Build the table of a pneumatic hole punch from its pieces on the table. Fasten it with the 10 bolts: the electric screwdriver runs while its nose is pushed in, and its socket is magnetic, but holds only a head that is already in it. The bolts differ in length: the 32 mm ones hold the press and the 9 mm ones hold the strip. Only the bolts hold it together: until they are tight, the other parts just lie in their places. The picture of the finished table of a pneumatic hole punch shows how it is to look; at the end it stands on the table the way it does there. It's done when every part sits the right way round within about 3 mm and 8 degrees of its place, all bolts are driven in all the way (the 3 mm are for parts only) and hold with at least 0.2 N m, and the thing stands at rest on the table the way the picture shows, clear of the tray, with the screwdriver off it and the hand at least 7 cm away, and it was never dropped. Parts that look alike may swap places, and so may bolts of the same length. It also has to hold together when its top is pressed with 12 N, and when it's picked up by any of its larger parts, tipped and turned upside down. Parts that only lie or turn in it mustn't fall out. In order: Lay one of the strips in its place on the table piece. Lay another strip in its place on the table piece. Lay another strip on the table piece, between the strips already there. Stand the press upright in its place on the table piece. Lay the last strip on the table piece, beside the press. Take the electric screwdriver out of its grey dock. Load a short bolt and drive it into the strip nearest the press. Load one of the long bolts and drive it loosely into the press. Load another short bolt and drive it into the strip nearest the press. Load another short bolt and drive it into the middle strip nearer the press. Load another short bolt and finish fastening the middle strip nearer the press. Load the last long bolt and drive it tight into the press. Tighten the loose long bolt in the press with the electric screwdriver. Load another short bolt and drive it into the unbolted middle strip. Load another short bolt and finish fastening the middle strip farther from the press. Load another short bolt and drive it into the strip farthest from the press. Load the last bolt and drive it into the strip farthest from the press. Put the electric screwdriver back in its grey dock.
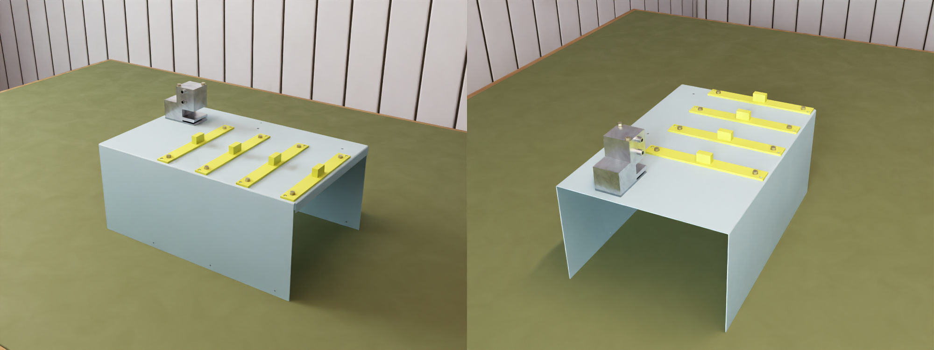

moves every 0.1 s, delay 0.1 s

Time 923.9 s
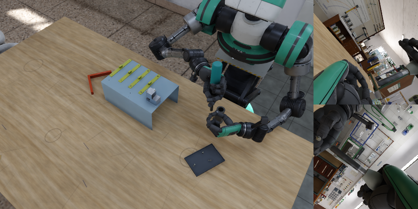C551 R547669388470504405595503470000t515551620i523545624m505536618r490539572l478538569e504705506 L550703402429479567569500573000t518462606i519448608m506457568r490458561l479460555e662742440

R509479497504515494500 L501495501
R509480497504516493500 L500492501
R509480497504517493500 L499491502
R508481498504517493500 L499491501
R508480498504517493500e517480473 L500494501
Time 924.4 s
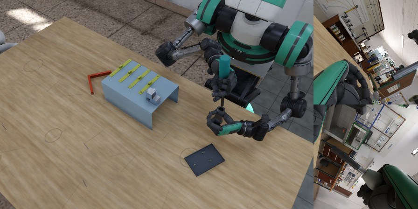C551 R549660386447514416584496446000t515551620i523545624m505536618r490539572l478538569e512704493 L550700402429479567569500573000t518462606i519448608m506457568r490458561l479460555e663741439

R508481498504516494500e511472477
R507484499503514495500e506469483
R505488499503511496500e503473488
hold
R501497500501502499500
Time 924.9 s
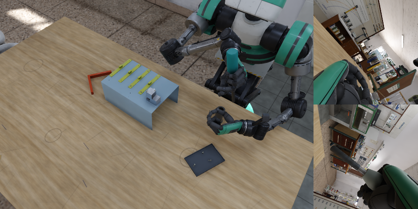C551 R552652386431523431569492428000t515551620i523545624m505536618r490539572l478538569e517691482 L550699402429479567569500573000t518462606i519448608m506457568r490458561l479460555e663741438

hold
R501498501
hold
hold
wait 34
R498501502501500501500e494496504
